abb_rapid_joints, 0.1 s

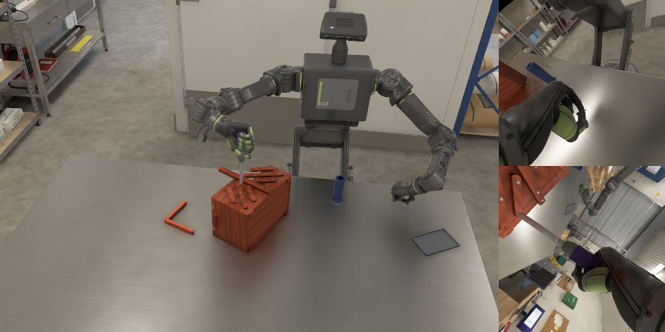R joints 90 44 -51 41 -56 82 28, 671 -332 1164, 89 39 -25, -44 88 -19, 0, tips 35 62 103, 20 35 71, 6 35 70, -9 31 65, -21 38 54. L joints 51 43 -50 77 98 -106 -95, 422 262 797, -10 6 -99, 59 81 -1, 0, tips 18 -40 106, 19 -53 107, 7 -45 62, -10 -42 56, -22 -42 51. Torso joints 366. Base. Camera 1958 -255 2090, -80 -4 -60, -7 100 1
T_ROB_R: MoveAbsJ [90.2,44.0,-50.8,40.5,-55.5,82.2,28.4], vmax, fine, tool0;
T_ROB_R: g_MoveTo 0.0;
T_ROB_R: Set_thumb [35.2,61.9,103.5];
T_ROB_R: Set_index [19.6,35.3,71.1];
T_ROB_R: Set_middle [5.9,34.6,70.1];
T_ROB_R: Set_ring [-9.2,31.4,64.9];
T_ROB_R: Set_little [-20.8,38.0,54.4];
T_ROB_L: MoveAbsJ [51.0,43.2,-50.2,76.8,97.6,-105.6,-94.9], vmax, fine, tool0;
T_ROB_L: g_MoveTo 0.0;
T_ROB_L: Set_thumb [17.7,-40.3,105.6];
T_ROB_L: Set_index [19.0,-53.1,107.0];
T_ROB_L: Set_middle [6.8,-44.9,62.4];
T_ROB_L: Set_ring [-9.8,-42.5,56.0];
T_ROB_L: Set_little [-21.8,-41.7,50.9];
Set_torso [366.0];
Set_base [0.0,0.0,0.0];

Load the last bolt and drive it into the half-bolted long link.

T_ROB_R: MoveAbsJ [89.9,44.2,-50.8,40.9,-55.5,82.2,28.5], vmax, fine, tool0;
T_ROB_R: Set_thumb [34.1,64.1,102.8];
T_ROB_R: Set_index [21.3,45.8,55.2];
T_ROB_R: Set_middle [6.3,42.7,58.1];
T_ROB_R: Set_ring [-10.8,42.4,50.9];
T_ROB_R: Set_little [-20.3,38.0,54.5];
T_ROB_L: MoveAbsJ [53.2,42.4,-55.5,70.7,97.0,-104.3,-103.3], vmax, fine, tool0;
T_ROB_L: g_MoveTo 0.3;
T_ROB_L: Set_thumb [18.7,-43.8,103.3];
T_ROB_L: Set_index [20.0,-47.2,103.1];
T_ROB_L: Set_ring [-9.9,-42.0,56.2];
T_ROB_L: Set_little [-21.4,-41.7,50.9];
Set_torso [368.8];
Set_base [0.1,0.0,0.0];
